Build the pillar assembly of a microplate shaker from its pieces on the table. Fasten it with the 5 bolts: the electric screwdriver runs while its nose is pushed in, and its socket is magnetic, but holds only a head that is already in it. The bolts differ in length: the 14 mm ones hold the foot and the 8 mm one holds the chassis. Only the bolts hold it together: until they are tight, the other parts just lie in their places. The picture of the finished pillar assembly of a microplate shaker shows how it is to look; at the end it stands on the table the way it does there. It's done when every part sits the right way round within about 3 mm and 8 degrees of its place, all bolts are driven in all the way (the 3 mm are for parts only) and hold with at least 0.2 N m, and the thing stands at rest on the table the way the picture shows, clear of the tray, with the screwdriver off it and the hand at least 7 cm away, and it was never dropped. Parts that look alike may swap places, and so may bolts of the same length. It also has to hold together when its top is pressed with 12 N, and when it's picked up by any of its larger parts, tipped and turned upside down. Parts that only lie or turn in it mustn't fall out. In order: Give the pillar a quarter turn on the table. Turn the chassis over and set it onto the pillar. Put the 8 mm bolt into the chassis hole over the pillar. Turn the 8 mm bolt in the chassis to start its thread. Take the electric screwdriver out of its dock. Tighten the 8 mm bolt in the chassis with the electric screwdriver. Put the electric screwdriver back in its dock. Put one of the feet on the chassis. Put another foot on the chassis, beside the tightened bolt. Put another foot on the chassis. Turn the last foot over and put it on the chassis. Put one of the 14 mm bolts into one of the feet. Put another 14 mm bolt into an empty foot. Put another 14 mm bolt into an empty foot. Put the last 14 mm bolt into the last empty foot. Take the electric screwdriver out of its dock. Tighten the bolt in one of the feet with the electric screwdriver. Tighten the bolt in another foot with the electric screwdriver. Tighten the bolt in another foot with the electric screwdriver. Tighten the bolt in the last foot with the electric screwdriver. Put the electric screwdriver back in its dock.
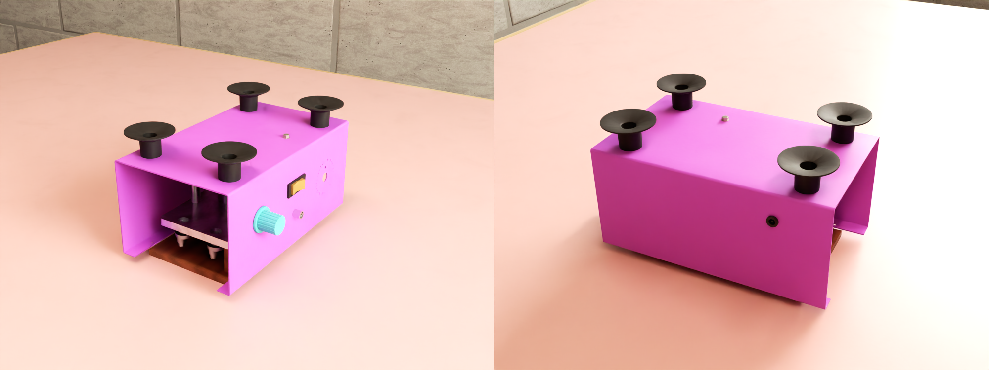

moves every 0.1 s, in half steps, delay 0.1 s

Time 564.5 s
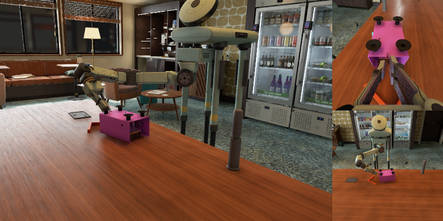C514 R425573569561561449436500423010e444550669

R497512503467500459500
R497514500467498459500
R500516500469498463500
R501516498473500467500e514556483
R503514497478500473500
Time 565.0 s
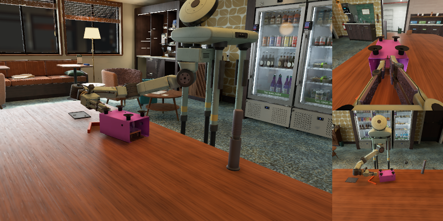C514 R425577569576520438437500423010e447570666

R504512495484500481500
R505508497491500489500
hold
R500500500
hold
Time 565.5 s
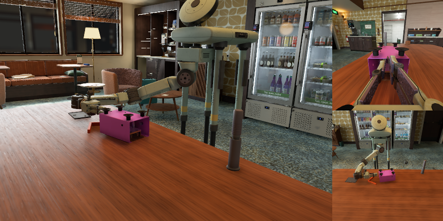C514 R426579568577504436436500423010e449578663

hold
hold
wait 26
R503500497
R507500495
R512500492
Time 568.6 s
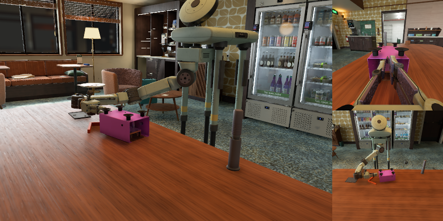C514 R426579568577504436436500423010e449578663

R512498492
R512500489
R510500488
R509500492
R505500497
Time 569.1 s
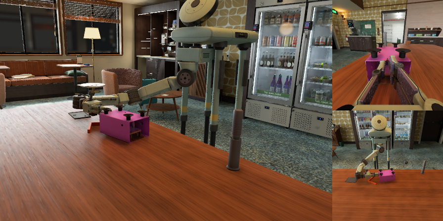C514 R429579565577504436436500423010e450579664

R504500498
hold
hold
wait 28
R500500500502500501500
hold
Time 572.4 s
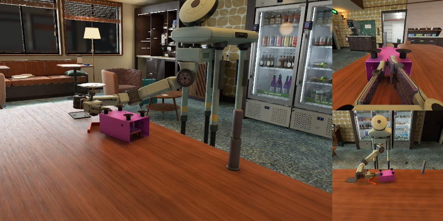C514 R430579565577504436436500423010e450579664

hold
hold
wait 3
R500500500500500500490
hold
hold
